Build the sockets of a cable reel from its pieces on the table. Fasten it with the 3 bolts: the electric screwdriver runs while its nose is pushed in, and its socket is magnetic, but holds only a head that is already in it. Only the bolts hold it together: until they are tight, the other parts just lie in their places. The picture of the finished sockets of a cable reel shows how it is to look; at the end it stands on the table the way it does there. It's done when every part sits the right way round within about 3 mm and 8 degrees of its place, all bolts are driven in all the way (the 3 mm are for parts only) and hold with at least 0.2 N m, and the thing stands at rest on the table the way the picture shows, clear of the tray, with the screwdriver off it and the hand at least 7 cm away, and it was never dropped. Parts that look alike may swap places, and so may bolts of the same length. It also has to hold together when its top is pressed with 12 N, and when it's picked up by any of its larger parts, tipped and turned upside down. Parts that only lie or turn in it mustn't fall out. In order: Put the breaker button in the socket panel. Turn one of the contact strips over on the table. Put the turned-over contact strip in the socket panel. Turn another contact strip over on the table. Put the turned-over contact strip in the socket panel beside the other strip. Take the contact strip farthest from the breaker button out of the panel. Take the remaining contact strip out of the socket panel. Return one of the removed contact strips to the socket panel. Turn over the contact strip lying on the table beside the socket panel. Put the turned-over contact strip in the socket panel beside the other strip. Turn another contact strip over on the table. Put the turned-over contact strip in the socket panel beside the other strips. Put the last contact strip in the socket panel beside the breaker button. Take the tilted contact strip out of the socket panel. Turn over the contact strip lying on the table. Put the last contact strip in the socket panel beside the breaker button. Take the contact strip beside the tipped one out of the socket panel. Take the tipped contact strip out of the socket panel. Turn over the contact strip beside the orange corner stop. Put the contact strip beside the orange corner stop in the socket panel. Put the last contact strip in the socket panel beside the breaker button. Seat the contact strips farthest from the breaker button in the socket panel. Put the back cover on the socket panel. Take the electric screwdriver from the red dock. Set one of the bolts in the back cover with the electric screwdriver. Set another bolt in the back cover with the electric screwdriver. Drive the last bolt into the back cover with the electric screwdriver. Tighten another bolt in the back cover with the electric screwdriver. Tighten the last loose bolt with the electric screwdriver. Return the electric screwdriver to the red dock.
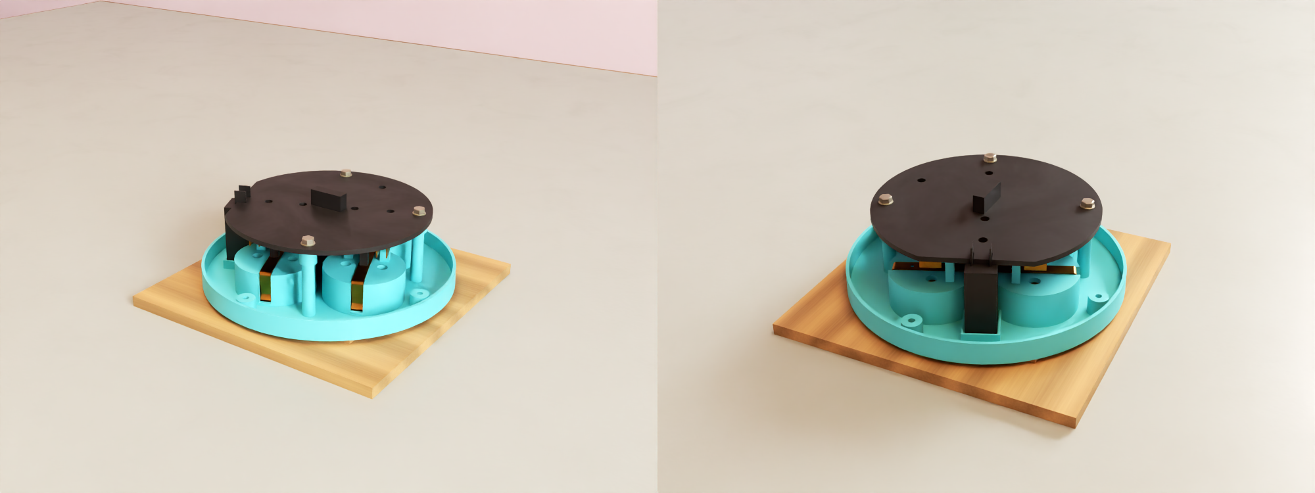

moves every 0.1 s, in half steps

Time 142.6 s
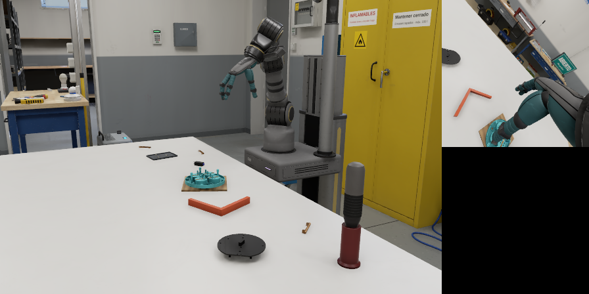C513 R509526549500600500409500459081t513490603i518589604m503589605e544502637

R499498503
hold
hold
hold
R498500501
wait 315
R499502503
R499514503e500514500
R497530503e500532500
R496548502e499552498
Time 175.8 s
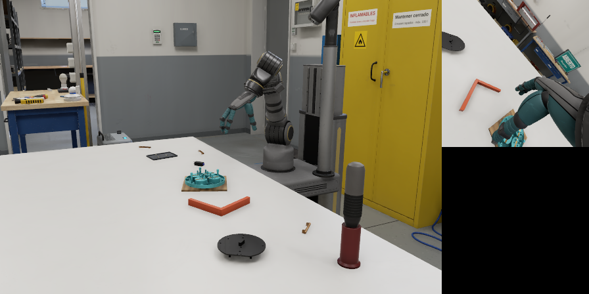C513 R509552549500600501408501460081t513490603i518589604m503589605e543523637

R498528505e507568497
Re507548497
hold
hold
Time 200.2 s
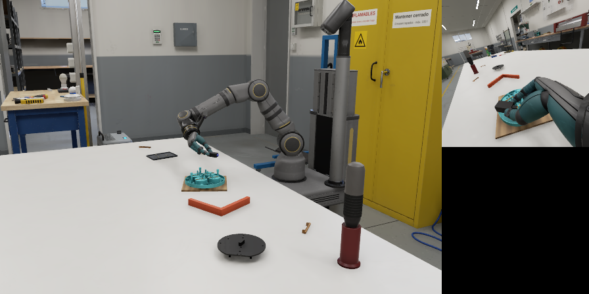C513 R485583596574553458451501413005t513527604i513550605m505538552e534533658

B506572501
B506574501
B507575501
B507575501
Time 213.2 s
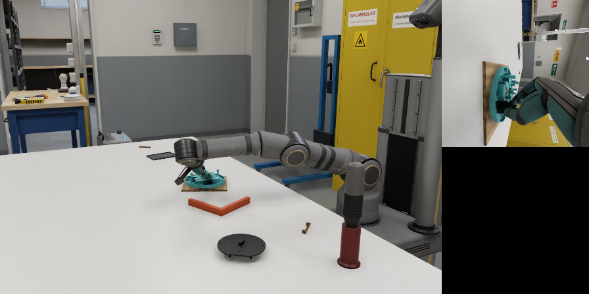C513 R484593567555574539460482590005t514527604i513550605m505538552e548565539

R504498509474500511500
R504498509470500512500
R505500511468500513500
R505500511470500512500
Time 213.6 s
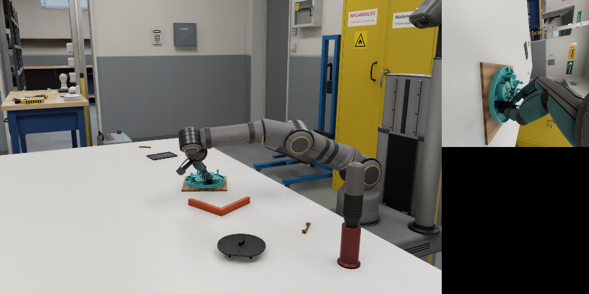C513 R484594569550583526460495592004t513527604i513550605m505538552e551556541

R505502511472500511500
R503502507476500510500
R503502507482500509500
hold
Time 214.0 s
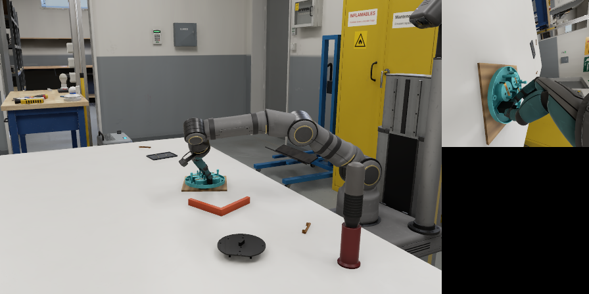C513 R485594570545588515460504592004t513527604i513550605m505538552e554550544

R502500504498500501500
R500500500507500497500
R500500500513500495500
R499500498515500494500
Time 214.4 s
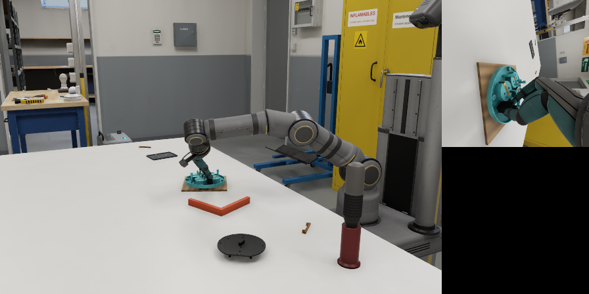C513 R485594570546587518460501592004t513527604i513550605m505538552e554550544

hold
R500500500
hold
R501500502502500499500
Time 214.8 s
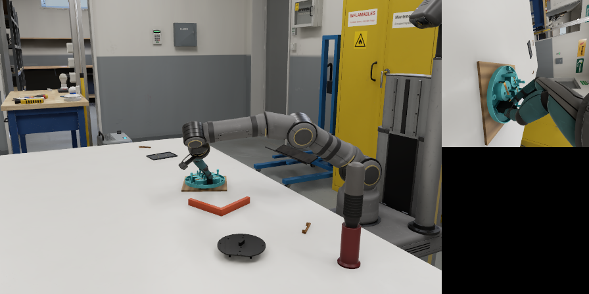C513 R485594570547586521460499592004t513527604i513550605m505538552e554551543

hold
hold
R500500500
hold
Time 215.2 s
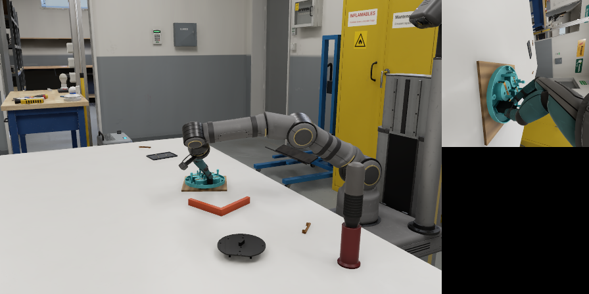C513 R485594570547585522460499592004t513527604i513550605m505538552e554551543

hold
Re500506485
hold
hold
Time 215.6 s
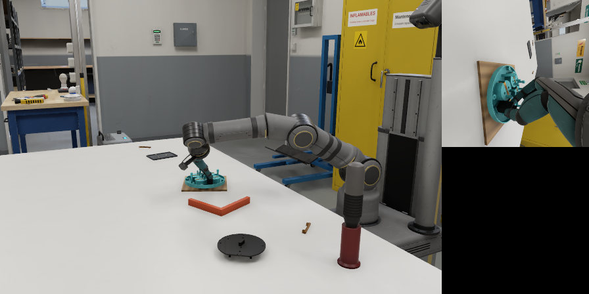C513 R485594570547585522460499592004t513527604i513550605m505538552e554552541

hold
hold
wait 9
Rt504524489
hold
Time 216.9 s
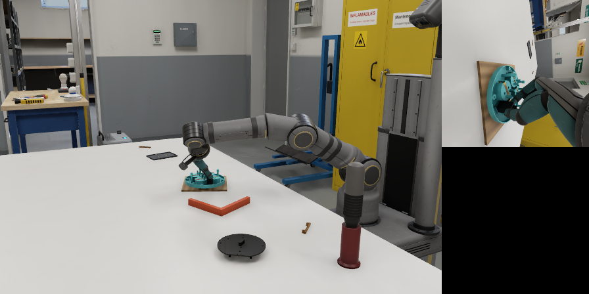C513 R485594570547585522460499592004t513527604i513550605m505538552e554552541

hold
hold
Rt501514495i502486495
Rt500501500i500499500
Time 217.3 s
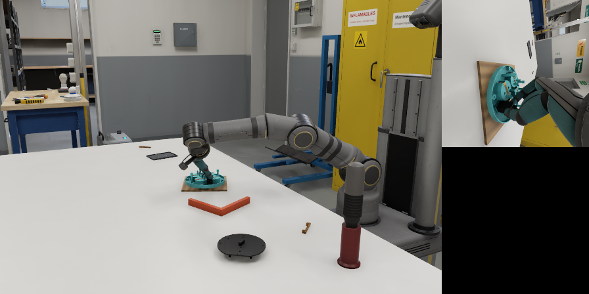C513 R485594570547585522460499592005t513527604i513550605m505538552e554552541

Rt500499500i500501500
Rt500499500i500501500
Rt500499500i500501500
Rt500498500i500502500
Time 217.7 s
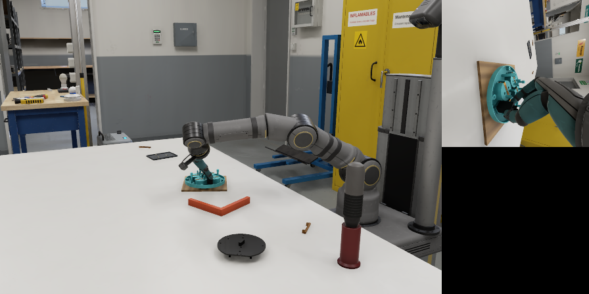C513 R485594570547585522460499592008t513524604i513553606m505538552e554552541

Rt500495500i500506499m500500502
Rm500499506
Ri500504500m500500505
Rm500500505
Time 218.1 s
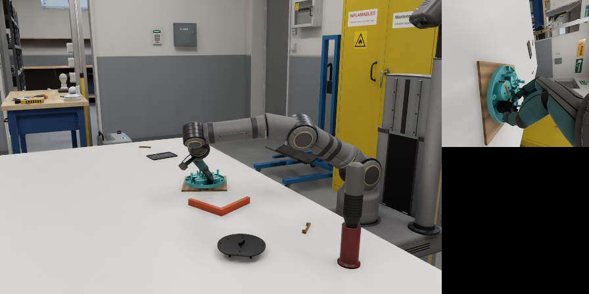C513 R485594570547585522460499592015t513520604i513559605m505537557e554552541

Rm500500502
Rm500500502
Rt500500501m500500502
hold
Rm500500502
hold
hold
Rm500500501
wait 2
R501486502
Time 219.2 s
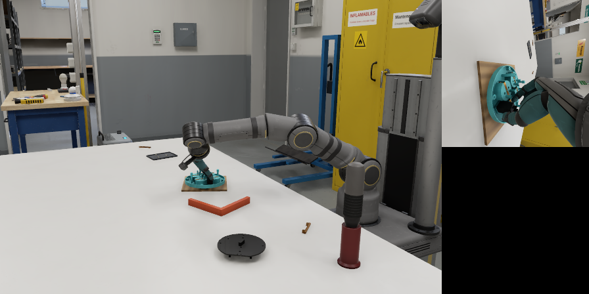C513 R485594570547585522460499592016t512520605i513559605m505537562e554552541

R503470503
R515458511
R528454517
R535460516
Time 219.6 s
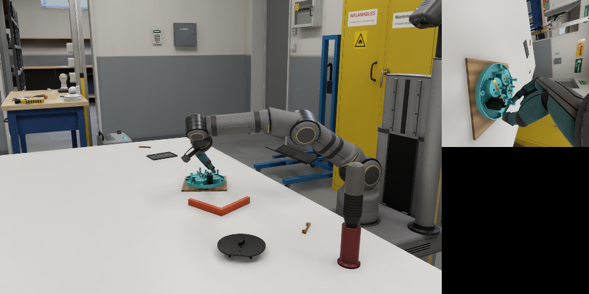C513 R488587571547585522460498592016t512520605i513559605m505537562e556549541

R531470513
R520482507
R510492504
hold
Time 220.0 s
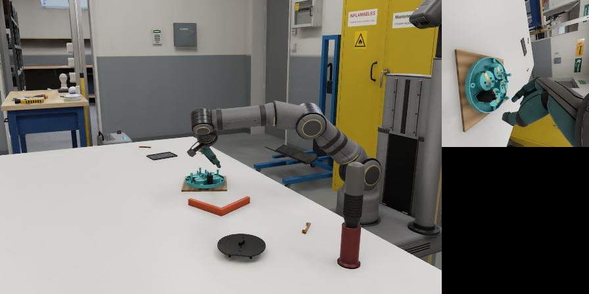C513 R491584573547585522460498592016t512520605i513559605m505537562e560544541

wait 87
Rt500498500i499503501
Rt500490501i499512502
Rt500479500i500522500
Rt500474499i500524498
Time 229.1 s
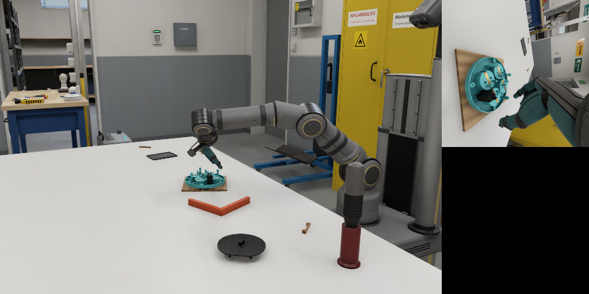C513 R491585573547585522460499592038t512506606i512576607m505537562e560544541

Rt501479498i501518497
Rt500488498
hold
hold
hold
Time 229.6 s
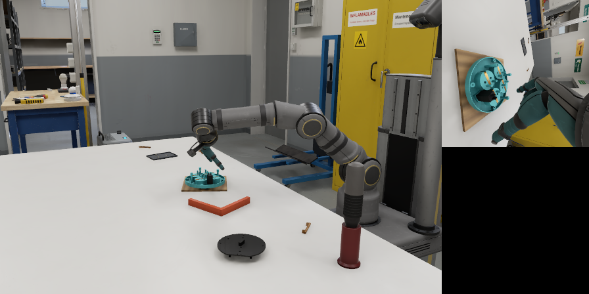C513 R491585573547585522460499592061t513490603i513588604m505537562e560544541

hold
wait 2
B495497500
B484489499
B471480497
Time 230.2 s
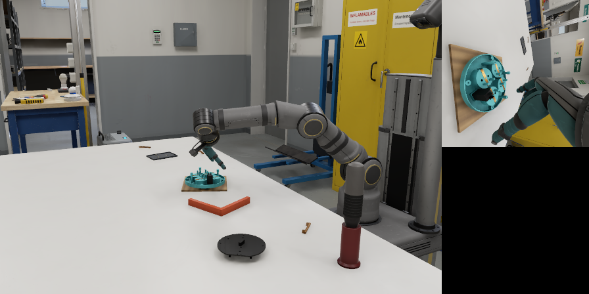C513 R494585577547585522461498592061t513490603i513588604m505537562e562544544

B461474496
B456471496
B457471496
B463475497
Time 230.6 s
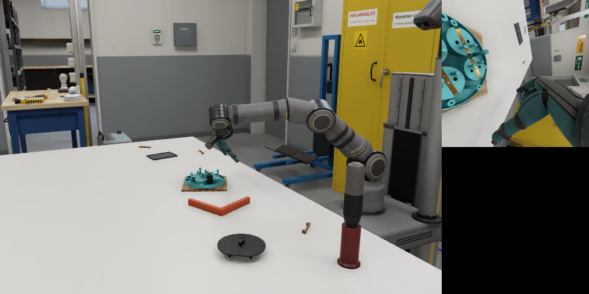C513 R505584597547585521462499592061t512490603i513588604m505537562e572544562

B474483498
hold
hold
hold
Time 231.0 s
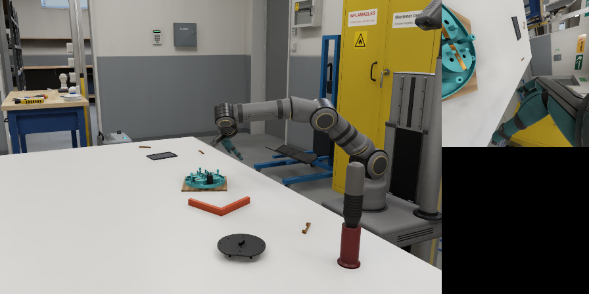C513 R508585601548585521462499592061t512490603i513588604m505537562e576544569

hold
hold
hold
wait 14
R502500495t500504501i499496501
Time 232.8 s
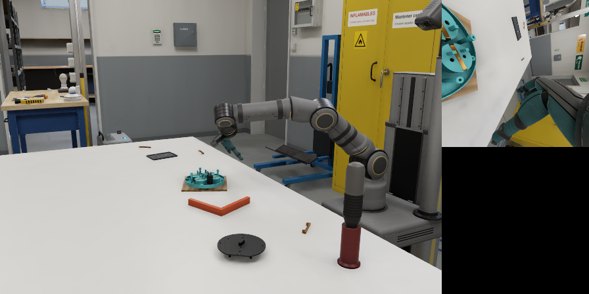C513 R508585601548585521462499592061t512490603i513588604m505537562e576544569

R508500482498496501500t500508501i499491499
R517502461495492504500t500511496i500488493
R528502437491486506500t500513490i500489489
R539502415489484509500t500512487i500490488
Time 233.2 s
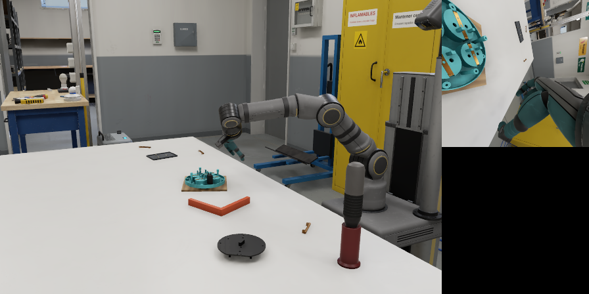C513 R511585594545587521457500590037t513505598i513572597m505537562e581540567

R547502397487480510500t501510490i501490493
R548504385487480510500t501511495i502490497
R551502380485478510500t501510498i501491499
R550500378485478510500t501511499i501492500
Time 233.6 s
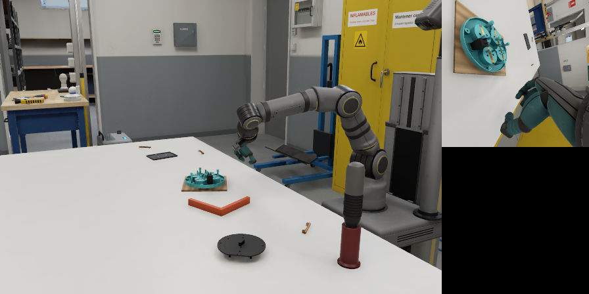C513 R519586575536591519446504584019t514517591i514560592m505537562e592533565

R551498380485478510500t501509500
R551500382484476509500i501495500
R554502383484476509500t500501500i500498499
R557502384484478509500t499500498i501491497m500500499
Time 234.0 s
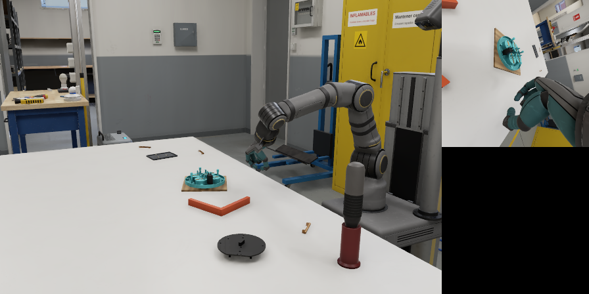C513 R528586555529595515435507576009t515524591i515554591m505537562e601528566

R556500382485478510500t501509494i503485492m500500497
R552498379485478510500t502517491i504482489
R552498378485478510500t500497502i498507503m500500501
R551498376485478510500t499494503i498512507
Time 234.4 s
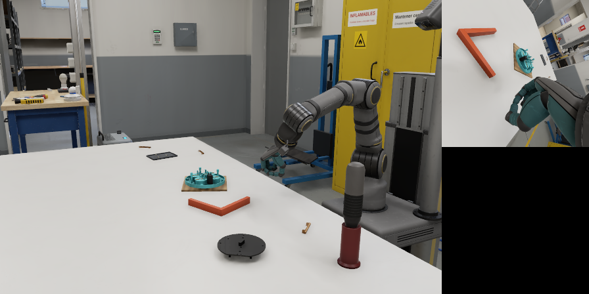C513 R537586535521597510425509566000t515530588i516547588m505537561e607527565

R552496378485478510500t500493504i498511506
R551496380485476510500t500497502
R550498383485476510500i499501500
R548502385485476510500
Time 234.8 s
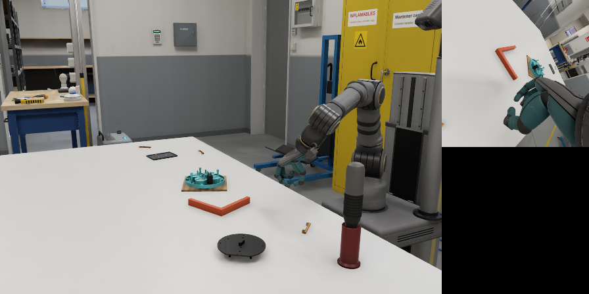C513 R545586515514599505416509554008t515525591i515554592m505537562e609527562

R548506385485478510500
R543518394486478508500
R532538420488482507500
R521552450491486506500
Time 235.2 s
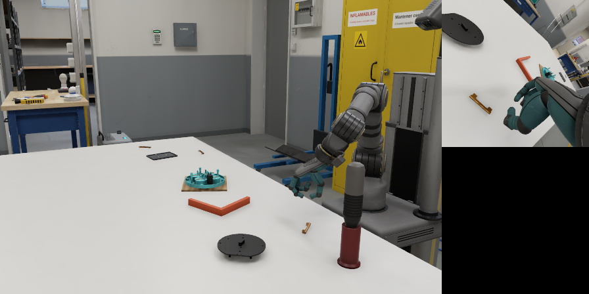C513 R552590498508600499410508543008t515525591i515554592m505537562e611529557

R511552478
R504540494496496502500
hold
hold
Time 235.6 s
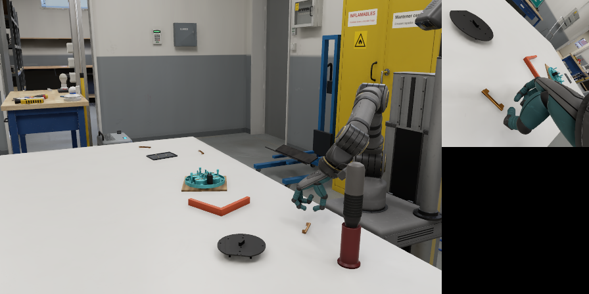C513 R553596496507600497409508541008t515525591i515554592m505537562e611529556

hold
hold
hold
hold
hold
hold
R498500501
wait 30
R497508499
R497520497
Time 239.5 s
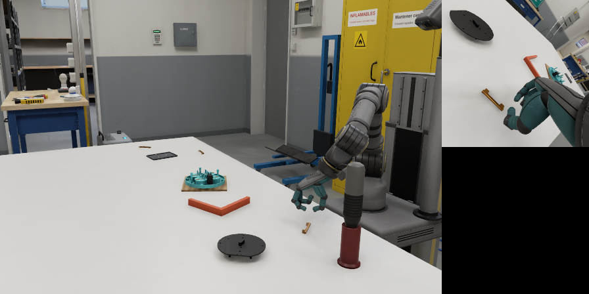C513 R553597496507600497409508541008t515525591i515554592m505537562e611530556

R496536495
R496546495498500501500
R498544494
R499536498
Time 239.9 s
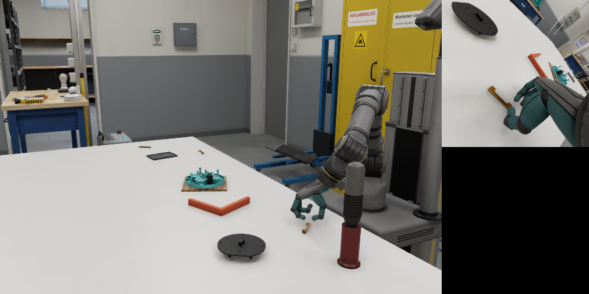C513 R552603495507600497409508541008t515525591i515554592m505537562e610531554

R500522500
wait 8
Ri500501501
hold
hold
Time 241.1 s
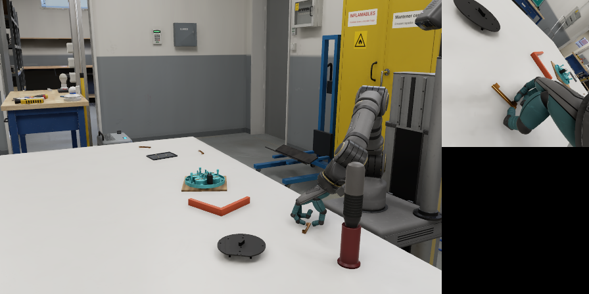C513 R552606495507600496409508541008t515525591i515554592m505537562e610531553

R498502501
hold
R498500501
hold
hold
hold
Ri499501500
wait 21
R500500500
R502500499502498499500
R504498498i500501501
R506498500
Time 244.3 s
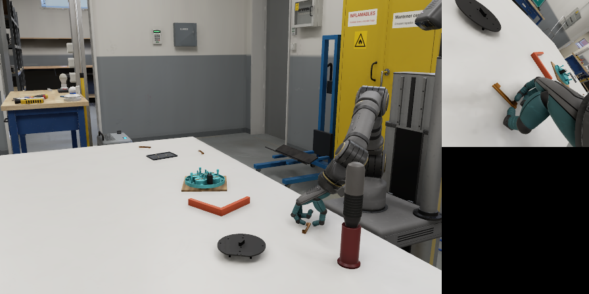C513 R553606495507600497409508540009t515525591i515555592m505537562e610531553

hold
R504500500
R504498498
R503496497i500499500
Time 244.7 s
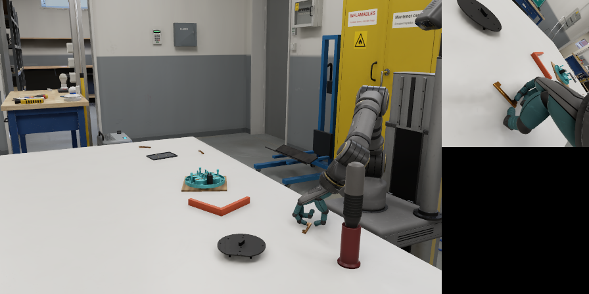C513 R554606494507600497409508540009t515525591i515555592m505537562e610531553

R503494497
R502494499
R502494499
R502494499i500500499
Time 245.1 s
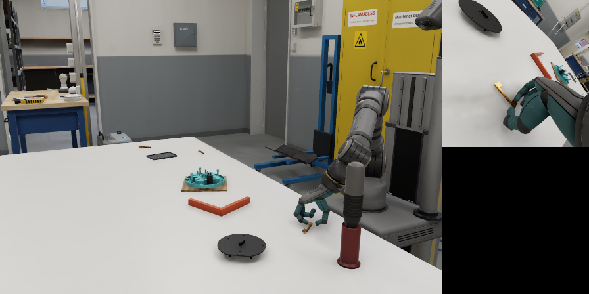C513 R554605494507600497409508540008t515525591i515554592m505537562e610531553

R504494498
R504494498
R504494500
R504494500
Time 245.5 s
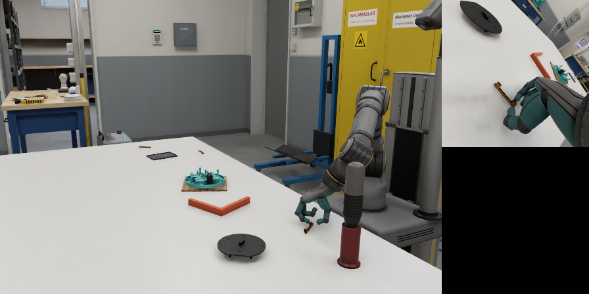C513 R555604493507600497409508540008t515525591i515554591m505537562e610531553

R504496500
R504496498
R504498498
R503498497
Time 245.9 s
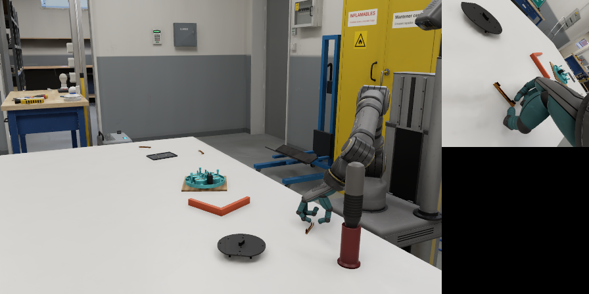C513 R556603493507600497409508540008t515525591i515554591m505537562e611531553

R504498498
R504496498
hold
R502496499
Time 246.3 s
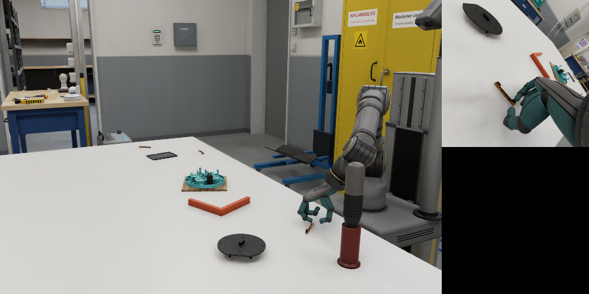C513 R557603493507600497409508540008t515525591i515554591m505537562e611531553

R500488500502500499500
R498476501506500498500
R492466507515500494500
R488464513524500490500
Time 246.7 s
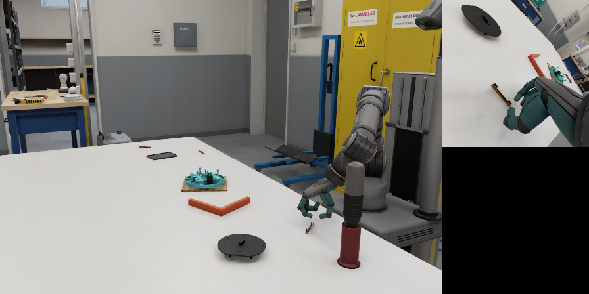C513 R556599493509600502409507540008t515525591i515554591m505537562e611531553

R486470514524500490500
R490478513520500492500
hold
R498494505
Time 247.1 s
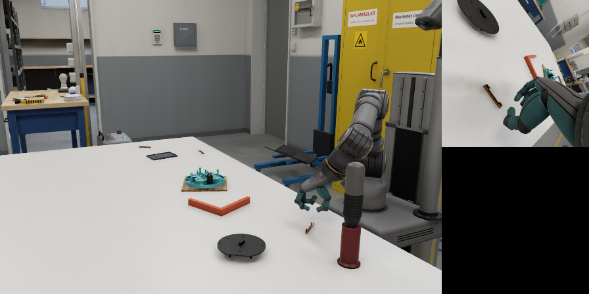C513 R555596495513598513409507541008t515525591i515554591m505537562e609533550

hold
R498498501
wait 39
Ri500500501
Rt500497504i499504506
Rt500487511i498515512
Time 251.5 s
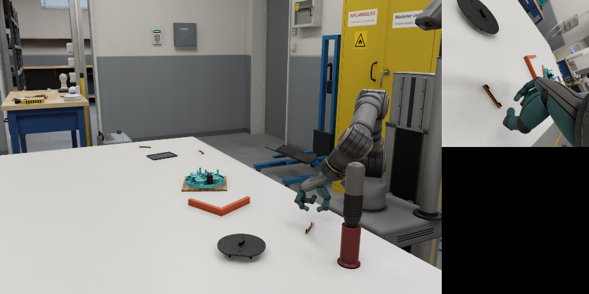C513 R555596495513598513409507541012t515523593i514557596m505537562e609534550

Rt500474513i498527512
Rt500474508i499528505
Rt499478501i501516500
Rt498488499i501507498
